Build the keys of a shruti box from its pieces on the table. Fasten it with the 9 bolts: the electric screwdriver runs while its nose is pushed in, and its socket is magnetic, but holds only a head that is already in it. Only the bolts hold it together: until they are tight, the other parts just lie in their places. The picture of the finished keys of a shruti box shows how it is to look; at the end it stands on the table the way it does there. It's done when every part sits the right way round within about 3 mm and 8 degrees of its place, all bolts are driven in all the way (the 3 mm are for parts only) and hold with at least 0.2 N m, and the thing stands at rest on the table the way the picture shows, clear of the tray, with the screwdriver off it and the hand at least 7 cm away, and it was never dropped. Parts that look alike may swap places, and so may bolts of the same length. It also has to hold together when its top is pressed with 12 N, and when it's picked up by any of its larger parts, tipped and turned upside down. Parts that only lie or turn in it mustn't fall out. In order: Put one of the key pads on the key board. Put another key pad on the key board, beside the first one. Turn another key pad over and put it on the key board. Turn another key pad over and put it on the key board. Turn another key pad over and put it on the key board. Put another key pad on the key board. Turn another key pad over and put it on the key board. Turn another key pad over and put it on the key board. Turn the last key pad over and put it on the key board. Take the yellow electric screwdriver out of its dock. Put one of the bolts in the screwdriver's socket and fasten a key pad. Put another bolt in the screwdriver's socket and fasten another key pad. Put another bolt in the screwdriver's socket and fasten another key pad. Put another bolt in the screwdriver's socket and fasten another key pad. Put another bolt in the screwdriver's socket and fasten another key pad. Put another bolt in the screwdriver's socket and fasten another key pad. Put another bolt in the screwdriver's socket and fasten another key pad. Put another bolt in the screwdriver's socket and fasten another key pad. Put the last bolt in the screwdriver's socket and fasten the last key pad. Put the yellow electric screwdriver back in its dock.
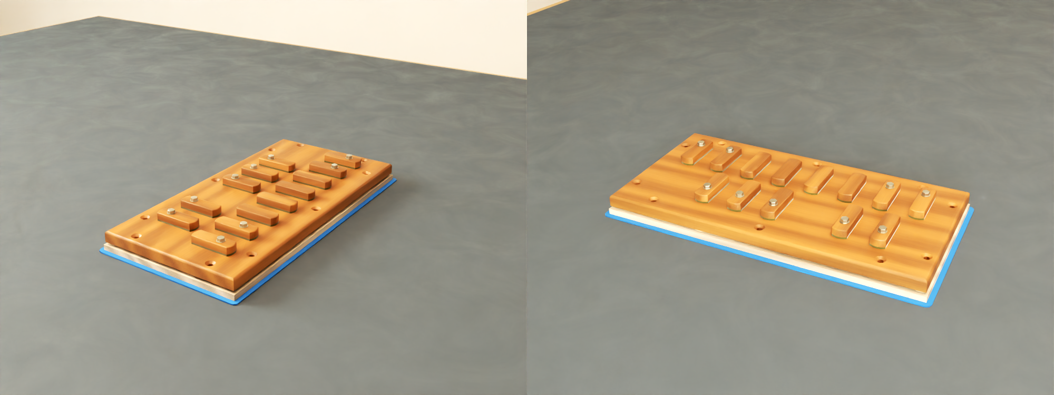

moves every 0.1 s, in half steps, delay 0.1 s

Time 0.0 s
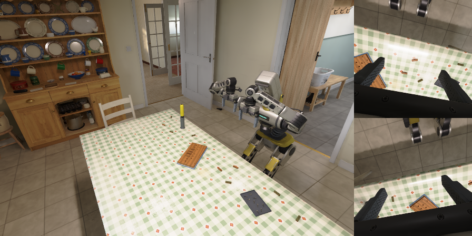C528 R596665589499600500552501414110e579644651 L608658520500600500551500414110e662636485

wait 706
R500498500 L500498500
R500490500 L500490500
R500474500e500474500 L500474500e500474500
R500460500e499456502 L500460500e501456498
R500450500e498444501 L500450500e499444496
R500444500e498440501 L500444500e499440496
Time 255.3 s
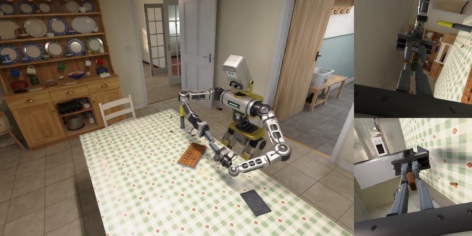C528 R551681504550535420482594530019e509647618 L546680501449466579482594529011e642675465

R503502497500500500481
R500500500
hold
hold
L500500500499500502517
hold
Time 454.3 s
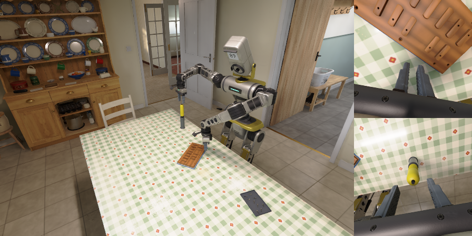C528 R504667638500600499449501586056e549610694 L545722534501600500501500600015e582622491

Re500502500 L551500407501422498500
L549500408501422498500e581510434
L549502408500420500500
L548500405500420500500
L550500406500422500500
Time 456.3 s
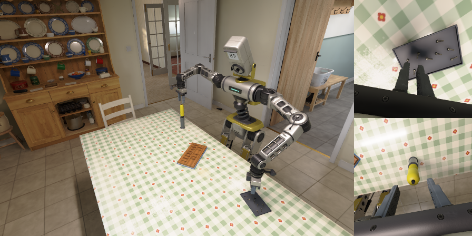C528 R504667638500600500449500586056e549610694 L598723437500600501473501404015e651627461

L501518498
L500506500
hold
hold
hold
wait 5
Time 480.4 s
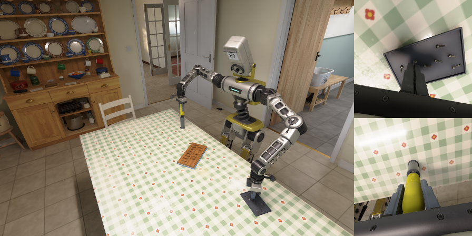C528 R504686638500600499449501586032e546613693 L598729436499600501471501404001e648630461

R505410505 L471478552509554519500
R504412501 L462484566511570526500
R502414494 L458490573510576530500
R503414490 L453494576509576536500e506502502
R509434469e470530487 L456496575506576539500
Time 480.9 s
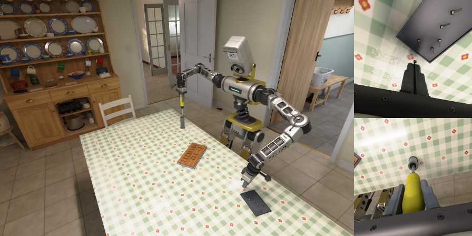C528 R505662638500600500449500586032e550609694 L588725452482597515424496436001e654629461

R516464442 L460494574501574542500
R525486420 L461492572496572543500
R530494409 L455490570493570546500e498508501
R534498404 L453492570490570549500
R536498404e422548417 L451490569487568552500
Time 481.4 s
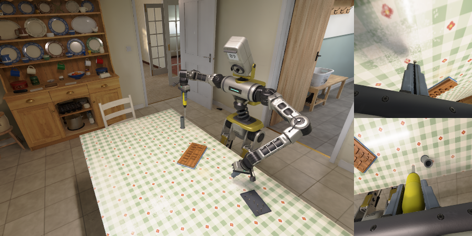C528 R511655620500600500449500586032e535623686 L576723471461586533408460496001e655632462

R538498403e430518416 L453490570485564554500
R536498402e439498414 L455488570480560555500
R536500404e446486412 L455486572477558558500
R534502404e454474412 L453486572476554562500
R534500404e461464412 L455486572474552563500
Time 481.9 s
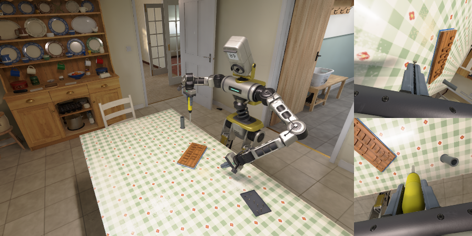C528 R521655593500600500449500586032e516628662 L563720490444568547453427550001e653639463

R533498405e469452412 L459484571471548565500
R534500408e477452412 L462488575469544566500
R534496408e484460408 L461486572468540570500
R534498410e491462408 L461488570466536569500
R534498410 L462488568463532571500e498578551
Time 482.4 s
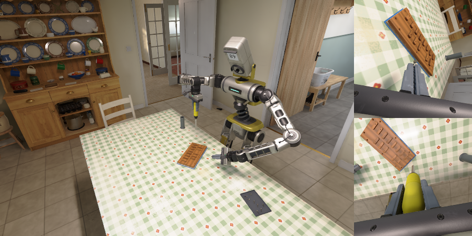C528 R530655568500600500449500586032e509617637 L551716510431544558524438575001e653655469

R536498410e505482404 L462486568463526573500
R538500409 L464490569463522571500
R537496407 L469486558467516559500
R536500410 L477492543475510545500
R529504421 L487494523486504527500
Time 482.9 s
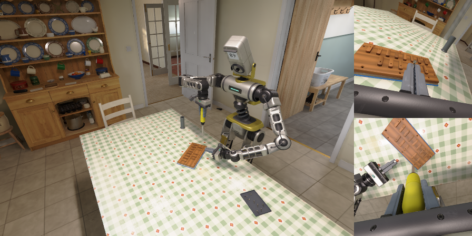C528 R540655543500600500449500586032e511612611 L542712527425519563563491577001e651675485

R522512438 L495498509
R513520460 L499500502
R505526481
R502520494
R500508500
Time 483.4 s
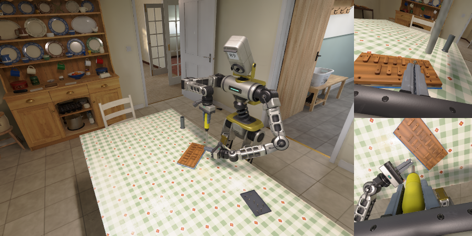C528 R544660531500600500449500586032e515613597 L541712529424515563564499577001e651679490

hold
hold
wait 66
R499500498
R493506494
R491510493
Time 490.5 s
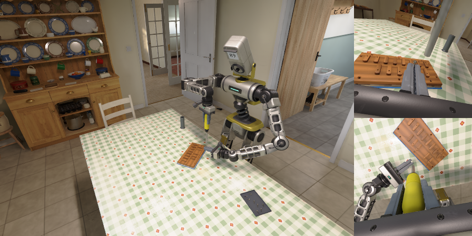C528 R544661531500600499449500586032e515614597 L541712529424515563564499577001e651678490

R490512491
R490512491
R490510493
R493506496
R496504499
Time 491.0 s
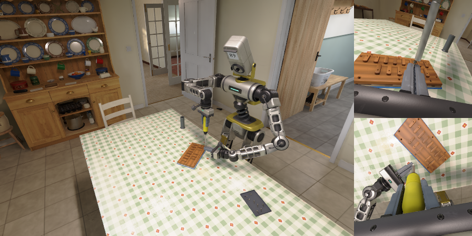C528 R541664529500600500449500586032e516616596 L541712529424515563564499577001e651678489

R500504500
R501504498
R499502498
hold
R499500498
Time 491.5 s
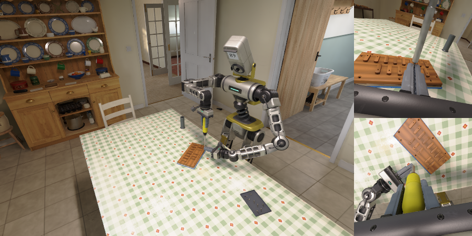C528 R541666528500600500449500586032e516616595 L541712529424515563564499577001e651678489

hold
R501498498
R502500501
R503500503
R501500502
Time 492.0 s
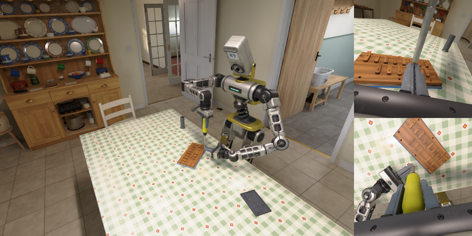C528 R541665528500600500449500586032e516616595 L541712529424515563564499577001e651678489

R498500501
R496502499
R497502497500490500500
R501500496499474502500
R503500497499462502500
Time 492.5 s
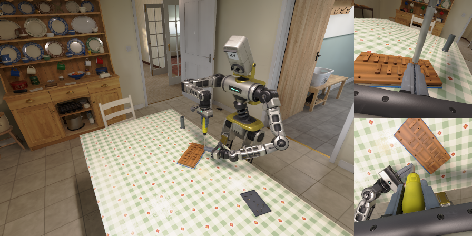C528 R540666528501600500447500585032e516617596 L541712529424516563564499577001e651678489

R501500496499458502500
R501500498498458499500
R501500498498458499500
R502500501498458501500
R502500501498460501500
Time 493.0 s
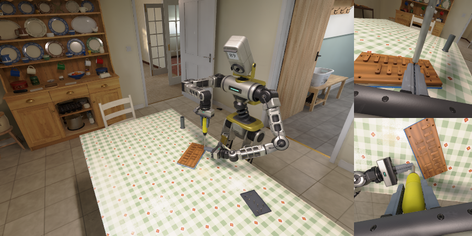C528 R541666528500600501419500559032e516617595 L541712529424516563564499577001e651678489

R502500501498460499500
R501500498500458500500
R502500499500458500500 L500498500
R502500499498458501500
R502500499498458501500 L500498500499500502500
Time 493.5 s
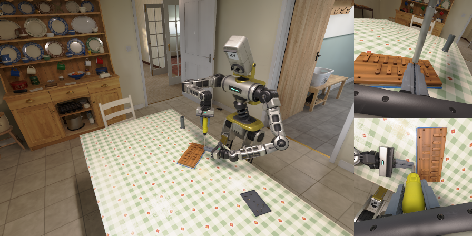C528 R541665528500600501403500524032e516617594 L541712529424515563564499577001e651678489

R501500498498460499500
R501500498500472500500
R501500498498494499500
R500500500498508501500
R500500500498514501500
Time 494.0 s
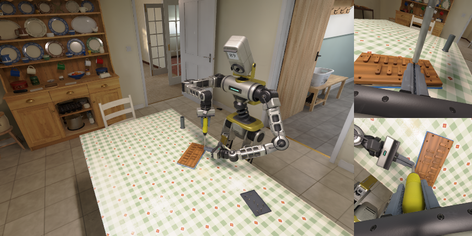C528 R541665528500600501400500497032e516617594 L541712529424515563564500577001e651679490

R501502498498514499500
R501502498498514499500
R501502498498512499500
hold
hold
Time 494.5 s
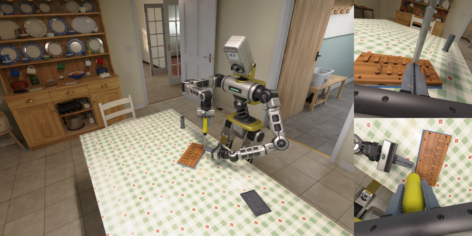C528 R541666528500600501400500509032e516617594 L541712529424515563564500577001e651679490

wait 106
R501498498
R501490498
R503486503
R506484510500500500500
R505486512
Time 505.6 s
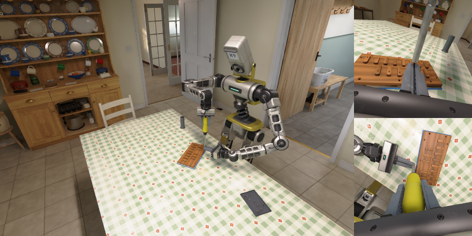C528 R542664528501600500400501509032e516616595 L541711529424515563564500577001e651679490

hold
hold
hold
hold
hold
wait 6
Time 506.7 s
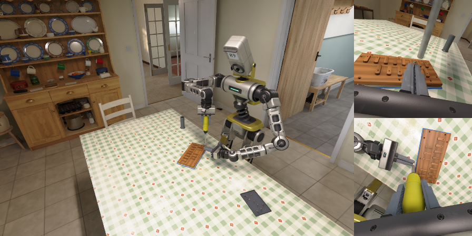C528 R542663529500600501400500510032e516616595 L541712529424515563564500577001e651679490

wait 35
R499500498
R497504495
R496506493
R496506493
R497506495
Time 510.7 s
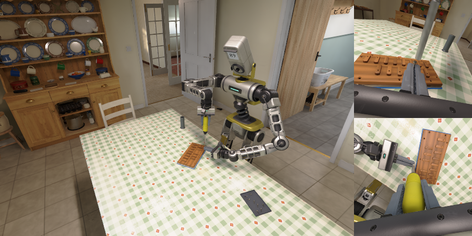C528 R542664528500600501400500510032e516616594 L541712529424515563564500577001e651679490

R500506500
hold
R501502502
R500502500
R498500499
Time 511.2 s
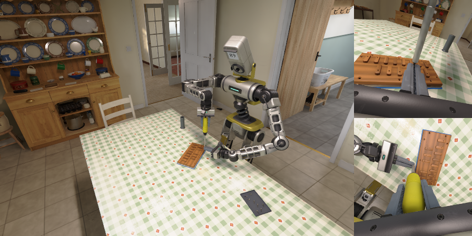C528 R542665528500600501400500509032e516617594 L541712529424515563564500577001e651679490

R499498498
R501498498
R502498499
hold
R501500502
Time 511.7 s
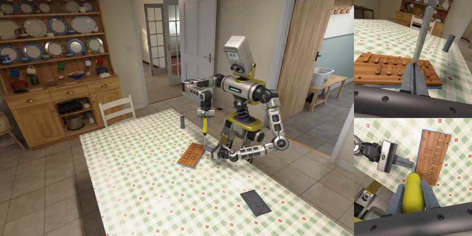C528 R541665527500600501400500510032e517617594 L541712529424515563564500577001e651679490

hold
R498500501
R496498501
R498500499500490500500
R500500500499472502500
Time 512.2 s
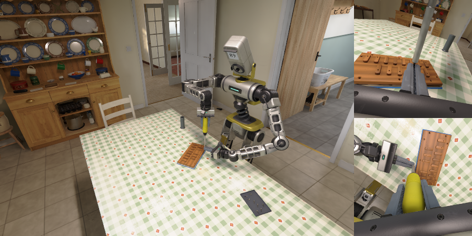C528 R541665528501600501400500509032e516617594 L541712529424515563564500577001e651679490

R502500499499460502500
R502500499500458500500
R502500499500460500500
R502500501498458501500
R502500501498458501500
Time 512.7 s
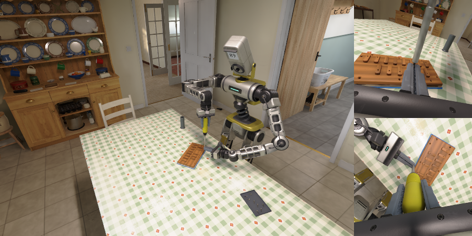C528 R542666527500600501403501477032e516617594 L541712529424515563564500577001e651679490

R499498502500460500500
R501498502500458500500
R501498502499458502500
R501498502499458502500
R502498501500460500500
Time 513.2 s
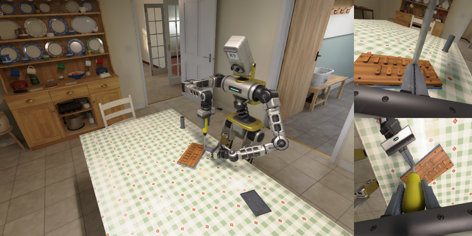C528 R542666528500600501419500441032e516617594 L541711529424515563564500577001e651679490

R502498501500460500500
R502498501499458502500
R502498501499472502500
R501498498500496500500
R499498498500510500500
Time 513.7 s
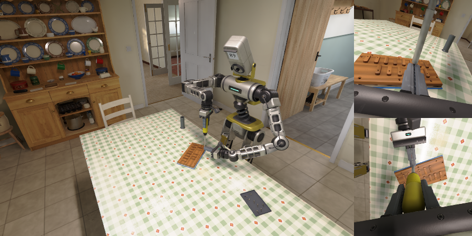C528 R543666528499600501444500417032e516618594 L541711529424515563564500577001e651679490

R498498499498514501500
R498498499498514501500
R498500499499514502500
R499500498499510502500
hold
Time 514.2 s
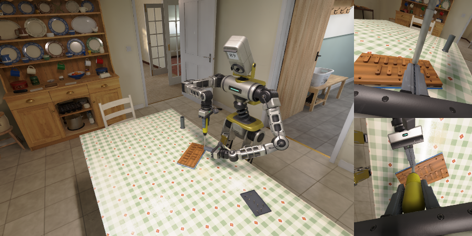C528 R542666528500600501435500424032e516618594 L541712529424515563564500577001e651679490

hold
R500498500
hold
hold
hold
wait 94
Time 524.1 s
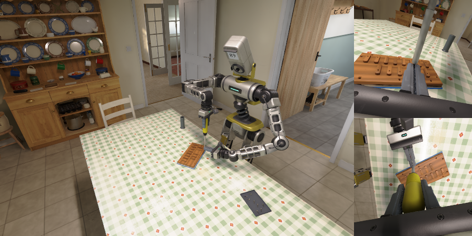C528 R542666528500600501434500425032e516618594 L541712529424515563564500577001e651679490

L500500500500500500515
L500500500500500500513
hold
L510498493
L522496481498502499500
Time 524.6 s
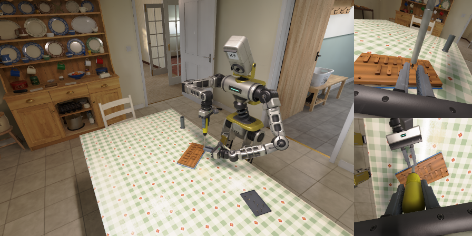C528 R542666528499600500434500425032e516618594 L541711529424515563564500577014e651679490

R499502510 L535498458491502495500
R497506526501502498500 L543502435479502492500
R494516550 L552506421468504489500
R493524575 L556510414462506487500
R491528585 L555510410460508487500
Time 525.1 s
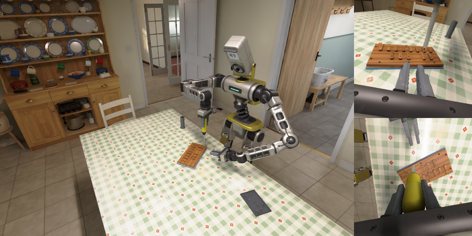C528 R541669536500600500434500425032e514619600 L552712514427531561566509575014e658669481

R487526582 L553512409461510485500
R490526557501500498500 L551510407463512485500
R496528530 L553508403463512485500
R499520510 L555508403463514483500
L554510405464516481500
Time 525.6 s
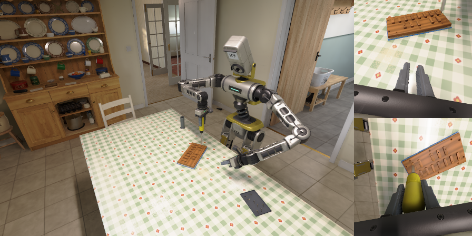C528 R539677551501600500433500425032e509624616 L567715489439561551575524561014e665652471

L553508409464516481500
L552508411464516481500
L555510408466518482500
L556512404468520481500
L555512403469520479500
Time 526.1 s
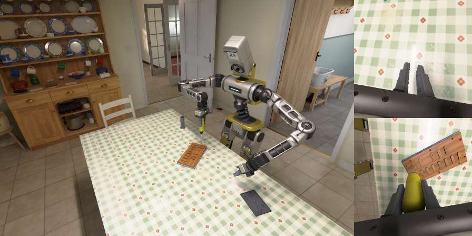C528 R539677551501600500433500425032e509624617 L582717463459584535588527539014e667642468

L553510407469520479500
L557508410469520477500
L559504411472522475500
L555502408472522475500
L551504402472522475500
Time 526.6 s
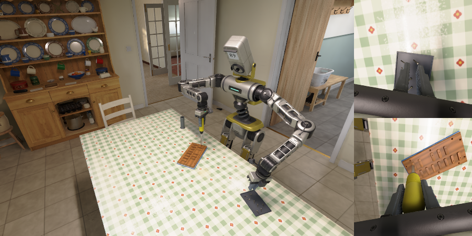C528 R539677551500600500433500425032e509624617 L597719438483597515598515515014e664640466

L543512414477520477500
L535520435483514481500
L524528461489508488500
L509534482495504496500
L502528494498502499500
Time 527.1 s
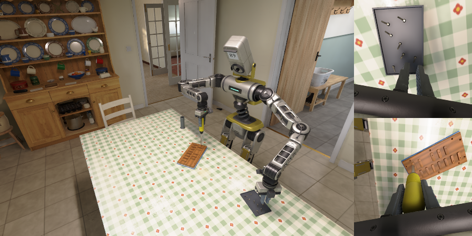C528 R539677551501600500433500425032e509624616 L607724421500600501600500500014e657643465

hold
hold
hold
hold
hold
hold
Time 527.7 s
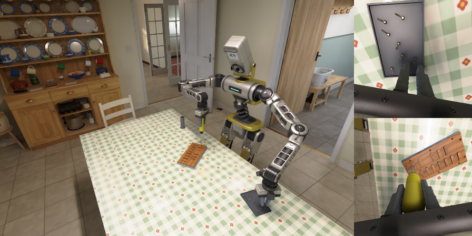C528 R539677551501600500433500425032e509624616 L607727420500600500600500499014e656645466

hold
hold
hold
hold
hold
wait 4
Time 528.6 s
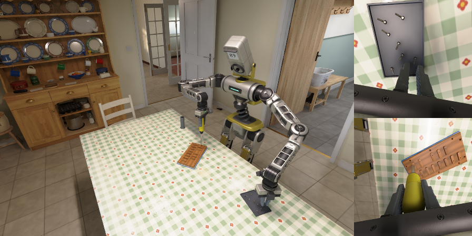C528 R539677551501600500433500425032e509624616 L607727420500600500600500499014e656645466

hold
hold
hold
hold
hold
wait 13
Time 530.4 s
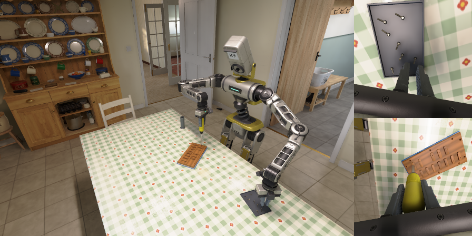C528 R539677551501600500433500425032e509624616 L607727421500600500600500499014e656645466

hold
hold
hold
hold
hold
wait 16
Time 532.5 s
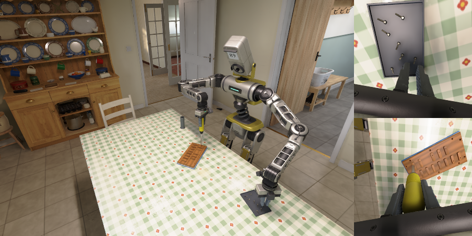C528 R539677551501600500433500425032e509624616 L607727421500600500600500499014e656645466

hold
hold
hold
hold
hold
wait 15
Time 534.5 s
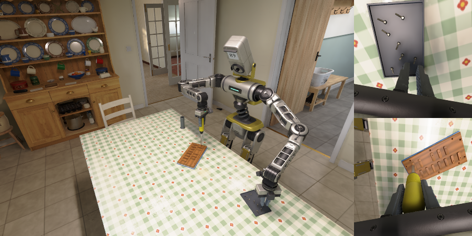C528 R539677551501600500433500425032e509624616 L607727421500600500600500499014e656645466

hold
hold
hold
hold
hold
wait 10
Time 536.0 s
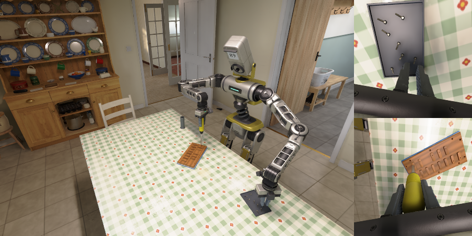C528 R539677551501600500433500425032e509624616 L607727421500600500600500499014e656645466

hold
hold
hold
hold
hold
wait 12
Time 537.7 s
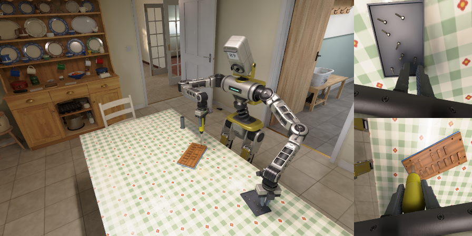C528 R539677551501600500433500425032e509624616 L607727421500600500600500499014e656645466

hold
hold
hold
hold
hold
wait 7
